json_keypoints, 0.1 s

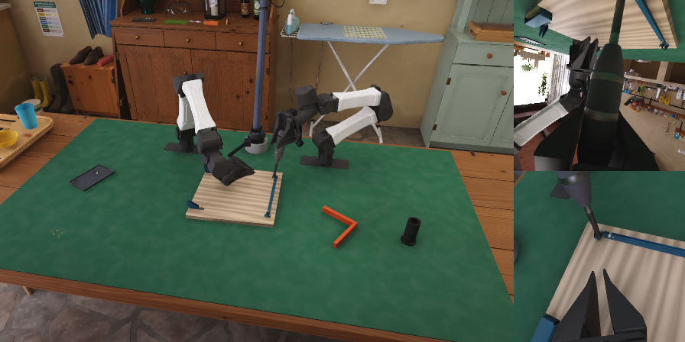R 265 30 65, -37 61 -71, 86 51 -2, 12. L 215 114 161, 70 -66 -28, 69 72 3, 35. Camera 1441 267 916, -80 -15 -58, -18 98 0
{"right": {"points": [309.0, -42.3, 149.6, 250.9, 22.3, 65.3, 278.9, 38.7, 64.8]}, "left": {"points": [131.1, 192.3, 195.0, 234.0, 133.4, 161.9, 196.0, 93.7, 160.3]}}

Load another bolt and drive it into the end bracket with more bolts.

{"right": {"points": [309.1, -42.3, 149.6, 250.9, 22.2, 65.3, 278.9, 38.6, 64.8]}, "left": {"points": [131.3, 192.1, 194.8, 230.7, 129.5, 161.7, 199.7, 97.0, 160.4]}}
